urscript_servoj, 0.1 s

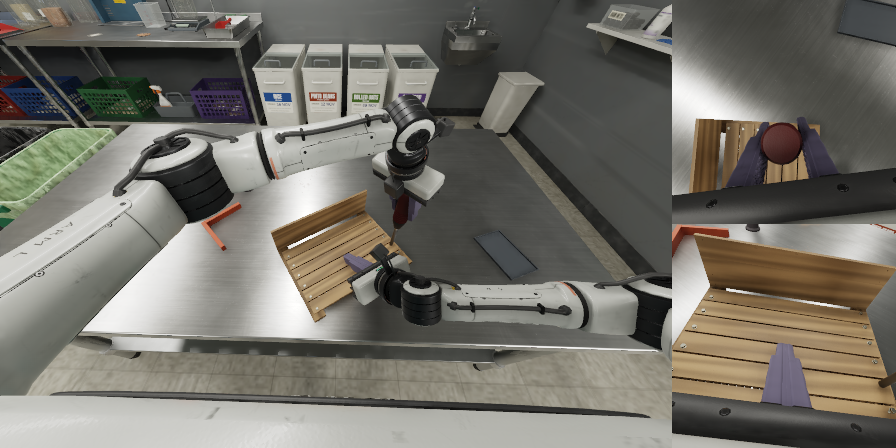R joints 53 40 -98 118 -3 -53 76, 455 -24 35, 66 43 -62, 55 -84 0, 0. L joints 82 -6 -83 67 71 -76 27, 523 -154 163, 24 -25 -94, -72 -69 0, 37. Torso joints 362. Base. Head 2 51. Camera 144 3 566, 63 2 -77, 3 -100 0
servoj([0.9253, 0.6901, -1.7182, 2.0640, -0.0457, -0.9259, 1.3237]) # right
rq_move(255) # right
servoj([1.4357, -0.1074, -1.4505, 1.1737, 1.2315, -1.3319, 0.4771]) # left
rq_move(182) # left
set_torso([0.362])
set_base([0.000, 0.000, 0.0000])
set_head([0.0294, 0.8879])

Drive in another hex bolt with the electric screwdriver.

servoj([0.9276, 0.6877, -1.7214, 2.0557, -0.0326, -0.9241, 1.3204]) # right
servoj([1.4286, -0.1066, -1.4533, 1.1710, 1.2306, -1.3261, 0.4736]) # left
rq_move(215) # left
set_base([0.000, 0.000, 0.0002])
set_head([0.0307, 0.8879])
